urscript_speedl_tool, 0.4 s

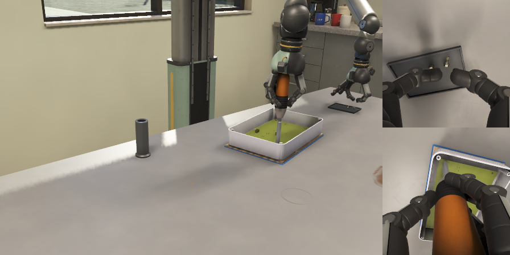R 268 329 1097, -4 100 3, -93 -5 37, 30, tips 0 -20 144, 23 8 147, 0 27 146, -23 6 147. L 693 479 1589, 0 100 0, 48 0 -88, 9, tips 0 14 129, 23 -102 129, 0 -12 131, -23 -103 129. Base. Camera 514, 0 35 94, 100 -1 0

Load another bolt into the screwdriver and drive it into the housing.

speedl(in_tool([-0.006, -0.006, 0.000, 0.00, 0.00, 0.00]), a=5) # right
rq_move(225) # right
set_thumb([0.000, 0.000, 0.000]) # right
set_index([0.000, 0.000, 0.000]) # right
set_middle([0.000, 0.000, 0.000]) # right
set_ring([0.000, 0.000, 0.000]) # right
speedl(in_tool([0.000, 0.000, 0.000, 0.00, 0.00, 0.00]), a=5) # left
rq_move(237) # left
set_thumb([0.000, 0.000, 0.000]) # left
set_index([0.000, 0.000, 0.000]) # left
set_middle([0.000, 0.000, 0.000]) # left
set_ring([0.000, 0.000, 0.000]) # left
set_base([0.000, 0.000, 0.000])
